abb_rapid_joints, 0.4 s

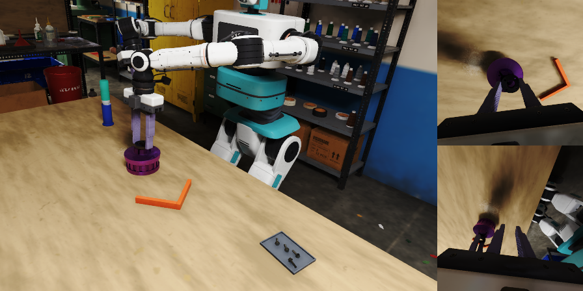R joints 77 62 -71 112 -75 79 139, 419 -180 941, 0 45 -89, -100 1 0, 30. L joints 95 6 -105 65 -84 78 -109, 557 24 863, 8 2 -100, -22 98 0, 48. Torso joints 331. Base. Camera 1010 854 1337, -61 -64 -46, -74 67 6
T_ROB_R: MoveAbsJ [77.1,62.3,-71.1,112.3,-75.1,78.6,138.8], vmax, fine, tool0;
T_ROB_R: g_MoveTo 30.1;
T_ROB_L: MoveAbsJ [94.6,6.2,-105.0,64.9,-84.2,77.6,-109.2], vmax, fine, tool0;
T_ROB_L: g_MoveTo 48.1;
Set_torso [330.7];
Set_base [0.0,0.0,0.0];

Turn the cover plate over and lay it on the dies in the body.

T_ROB_L: MoveAbsJ [95.2,4.9,-106.2,68.9,-87.4,75.3,-103.5], vmax, fine, tool0;
T_ROB_L: g_MoveTo 38.8;
Set_base [0.1,0.1,0.0];
